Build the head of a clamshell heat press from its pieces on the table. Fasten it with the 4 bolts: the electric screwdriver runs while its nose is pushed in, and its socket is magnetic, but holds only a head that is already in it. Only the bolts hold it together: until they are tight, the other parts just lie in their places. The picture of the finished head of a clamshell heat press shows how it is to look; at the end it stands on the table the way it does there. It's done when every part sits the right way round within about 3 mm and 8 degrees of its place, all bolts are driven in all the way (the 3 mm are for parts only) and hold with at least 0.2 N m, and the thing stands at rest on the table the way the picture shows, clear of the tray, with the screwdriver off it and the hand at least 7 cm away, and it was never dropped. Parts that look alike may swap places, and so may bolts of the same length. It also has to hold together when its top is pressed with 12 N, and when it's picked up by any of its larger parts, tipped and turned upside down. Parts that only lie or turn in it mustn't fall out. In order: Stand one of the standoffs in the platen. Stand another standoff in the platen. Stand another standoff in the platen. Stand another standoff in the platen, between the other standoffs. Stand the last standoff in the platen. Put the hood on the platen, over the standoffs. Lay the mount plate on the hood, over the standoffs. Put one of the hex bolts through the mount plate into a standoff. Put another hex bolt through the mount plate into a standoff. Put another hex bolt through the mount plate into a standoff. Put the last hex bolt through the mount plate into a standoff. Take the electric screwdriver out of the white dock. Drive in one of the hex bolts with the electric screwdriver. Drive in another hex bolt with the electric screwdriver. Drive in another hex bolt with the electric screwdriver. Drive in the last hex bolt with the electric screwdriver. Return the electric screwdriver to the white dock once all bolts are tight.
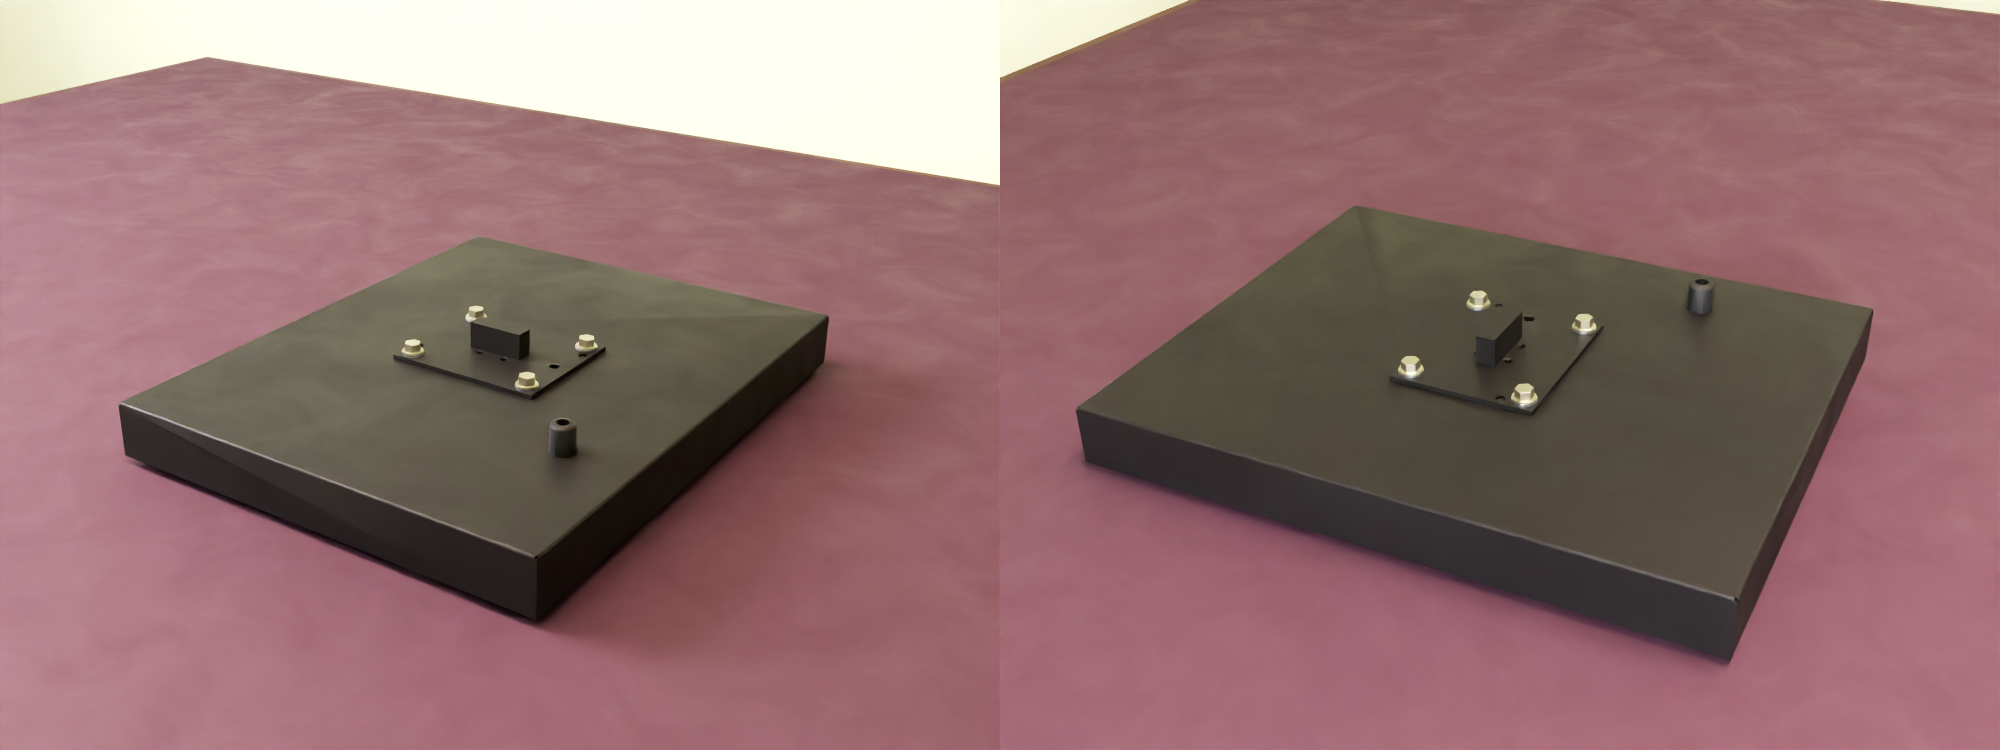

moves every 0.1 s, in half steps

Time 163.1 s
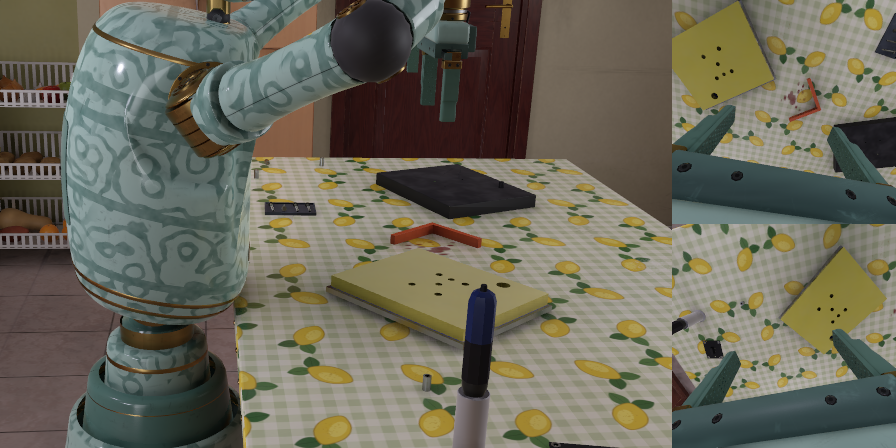C519 R538568579500600500487500599110e511536516 L541570674500600500487500599110e495529729

R498498500 L498498500
hold
hold
R500500500 L500500500
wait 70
E503499
E520496
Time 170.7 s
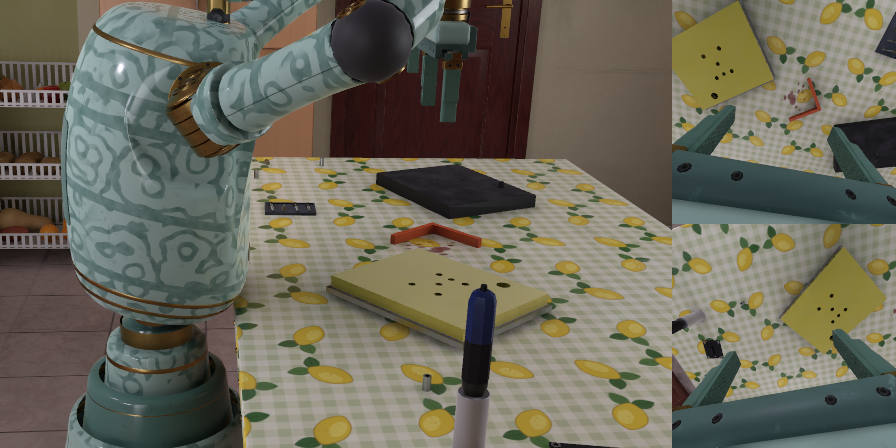C519 R539569579500600500487500599110e511536516 L541571674500600500487500599110e495529729

E550489
E584481
E611475
E623472
E620473
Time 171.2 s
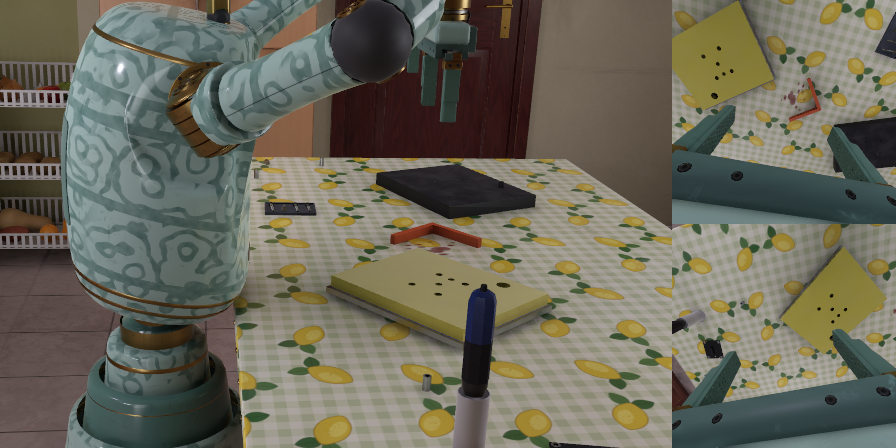C519 R539569579500600500487500599110e511536516 L541571674500600500487500599110e495529729

E600478
E566486
hold
hold
hold
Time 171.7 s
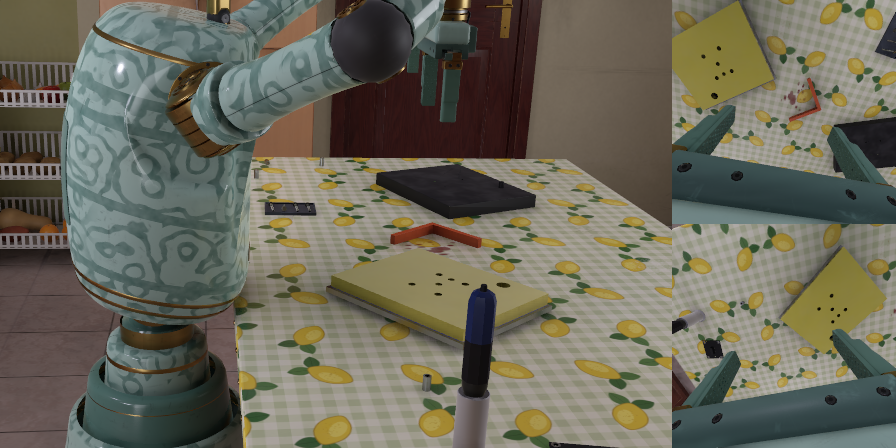C519 R539569579500600500487500599110e511536516 L541571674500600500487500599110e495529729

hold
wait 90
E491500
E470500
E439500
E407500
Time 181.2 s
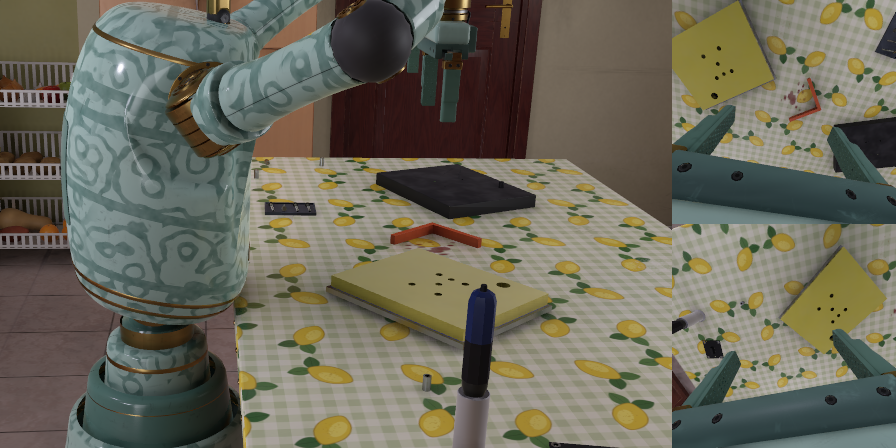C519 R539569579500600500487500599110e511536516 L541571674500600500487500599110e495529729

E379500
E359500
E348500
E347500
E355500
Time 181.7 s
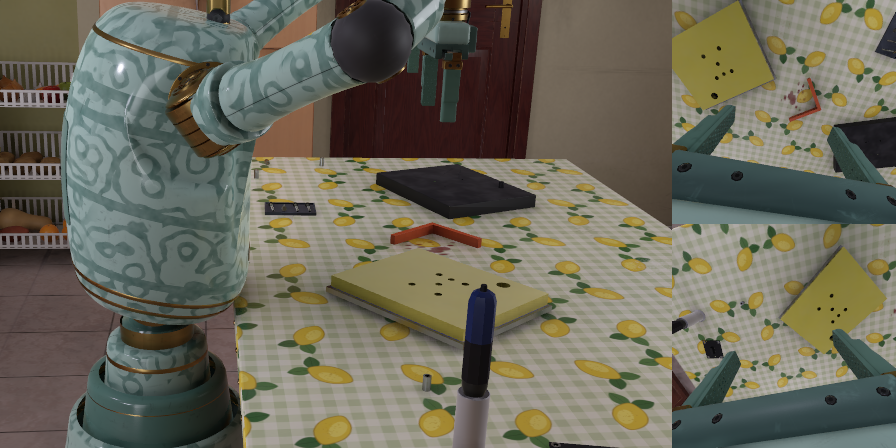C519 R539569579500600500487500599110e511536516 L541571674500600500487500599110e495529729

E373500
E399500
E431500
hold
hold
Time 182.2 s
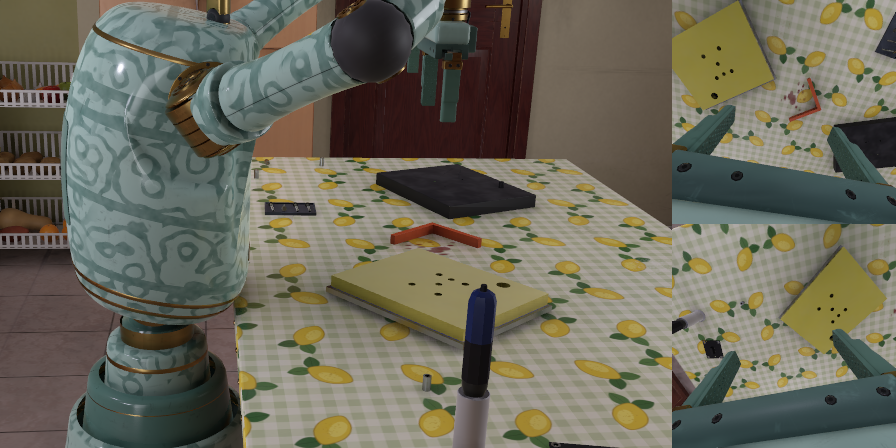C519 R539569579500600500487500599110e511536516 L541571674500600500487500599110e495529729

hold
hold
hold
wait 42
R500510500 L500510500e497500499
R503528501 L502528499
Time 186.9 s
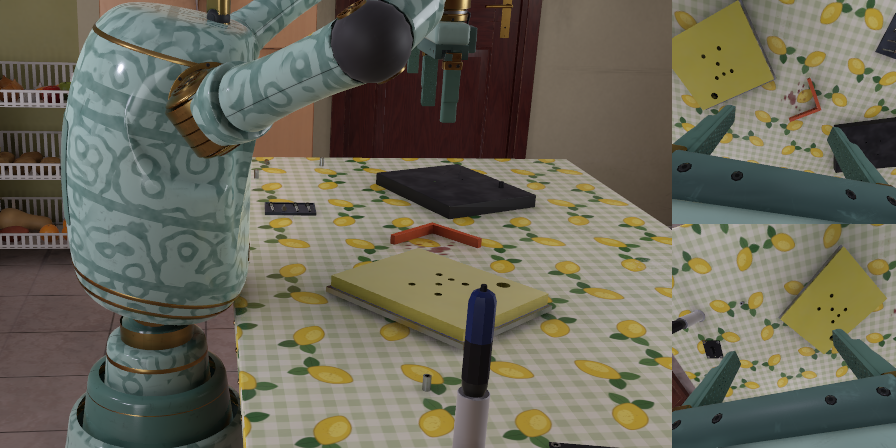C519 R539569579500600500487500599110e511537516 L541571674500600500487500599110e495529729

R503544501e511540498 L503544501e501524502
R500552500e512554497 L501554502e501536502
R500556500499500503500e515562497 L500556500499500503500e502544503
R500548500e513556498 L500548500e501542502
R497538499500500500500e509548499 L497536499500500500500e497534502
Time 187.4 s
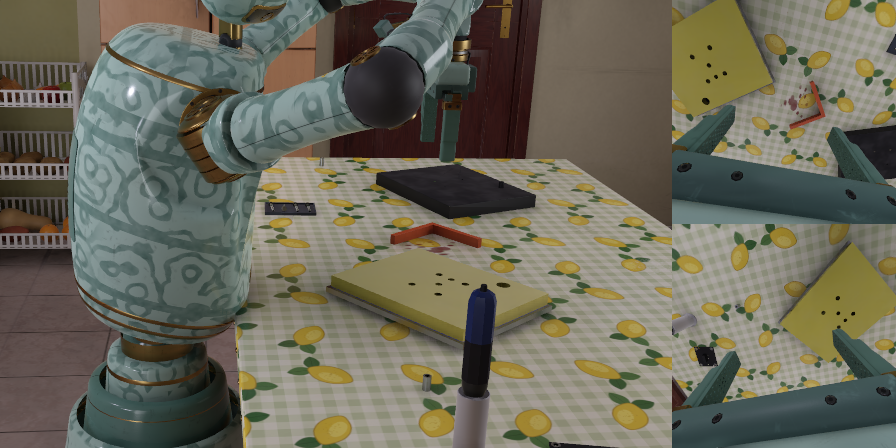C519 R539584579499600500487500599110e516551515 L542586674499600500487500599110e497538730

R493522500501500497500 L493520500501500497500e496526501
R493506500 L493504500
R494498499
R497496499
hold
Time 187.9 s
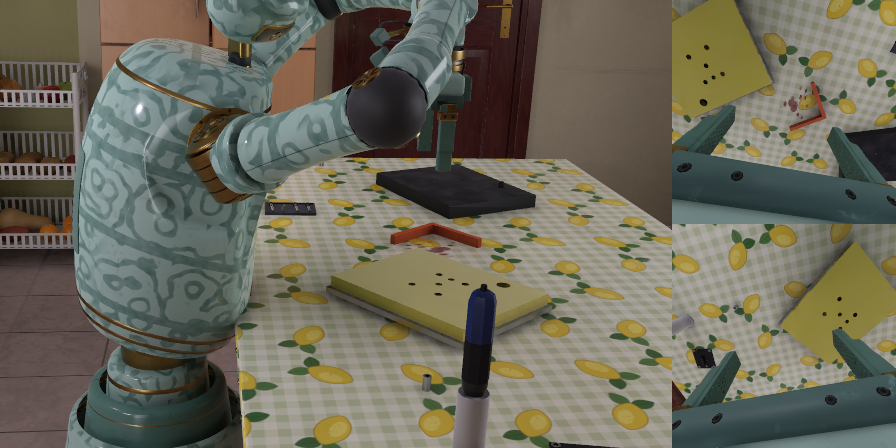C519 R538586579500600500487500599110e516555514 L540588674500600500487500599110e496541731

hold
hold
hold
hold
hold
hold
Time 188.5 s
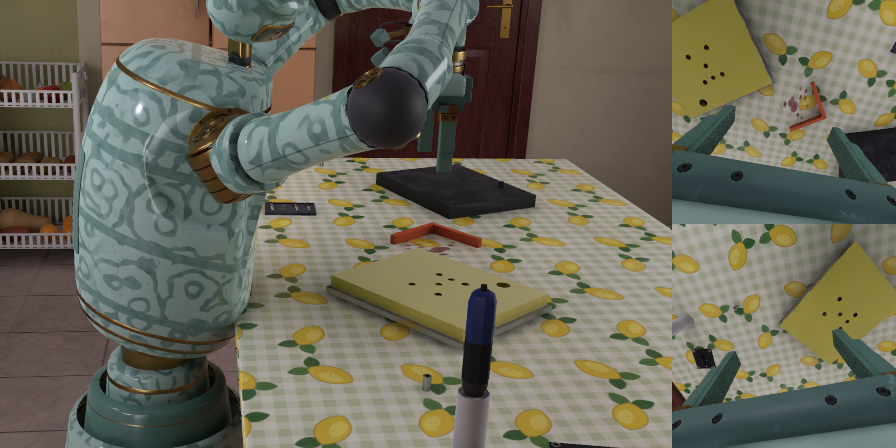C519 R539586579500600500487500599110e517555514 L541588674500600500487500599110e496541731

hold
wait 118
R499506496500502500500 L500498507500502500500
R499516488500504500493 L504500519500504500500
R499532477500508500500 L509502538500510500500
R498550465500514500491 L512502557500514500500
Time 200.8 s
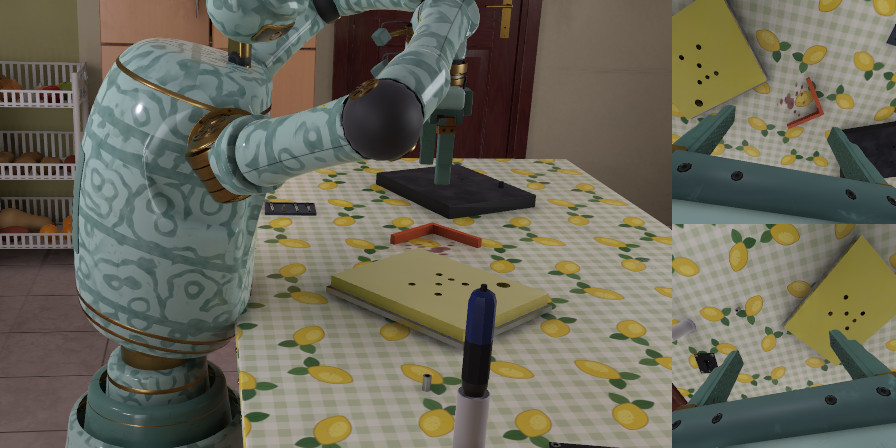C519 R539590576500600500490500599103e515558511 L542589679500600500491500600110e495542733

R500566454500518500500 L516502576500518500500
R503576444500522500492 L522502592500524500500
R503582440500524500500 L524502600500526500500
R502586438499524498491 L525502604502526499500
R500586440499522498500 L522500603502524499500
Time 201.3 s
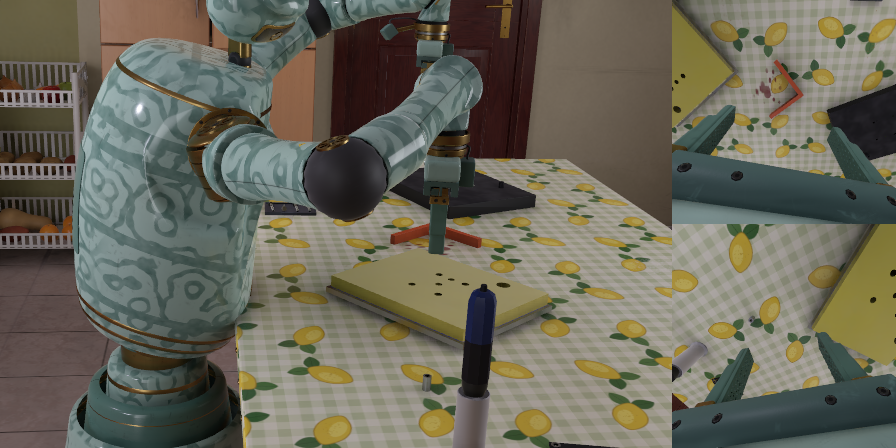C519 R540614560500600501512499599077e505573499 L548590706500600499515501599110e490552744

R500584440500522500492 L521498602502524499500
R503584440500524500500 L523498598503524501500
R502582443500522500495 L523500591503522501500
R502574450500518500500 L517500575502518499500
R502562460499516498496 L512500560502514499500
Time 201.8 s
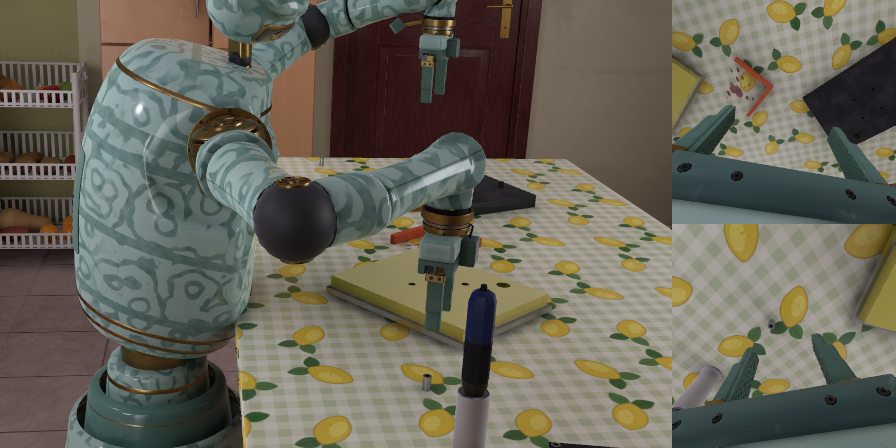C519 R540636545500600501532499595060e492583492 L554589730500600499534501594110e488558748

R499552467499514498500 L507500542502510499500
R501546473499510498500 L504500524502506499500
R500534483500506500500 L502498511
R500522493
hold
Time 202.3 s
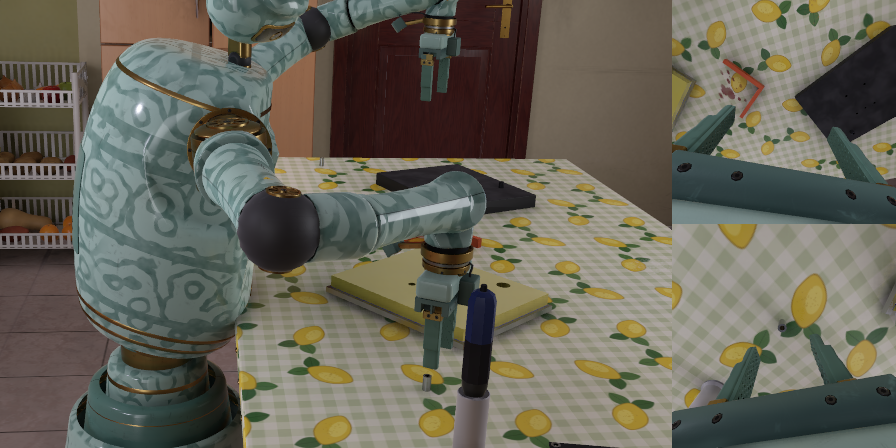C519 R541646540500600501538499593060e487585491 L555590735500600500538500593110e488559749

R498502501
hold
hold
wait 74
R500500500500500500490
R496506501
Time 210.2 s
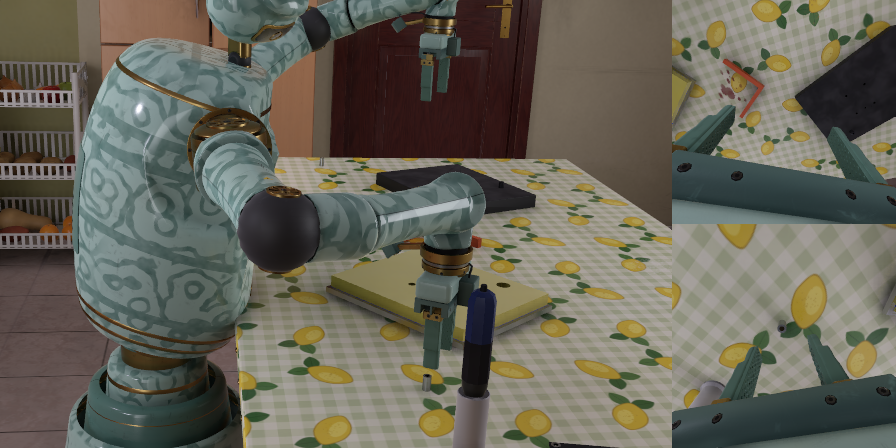C519 R541646540500600501538499593050e488585491 L555590735500600500538500593110e488559749

R492512503500500500483
R489522505
R487530506500500500493
R489530505
R492524503
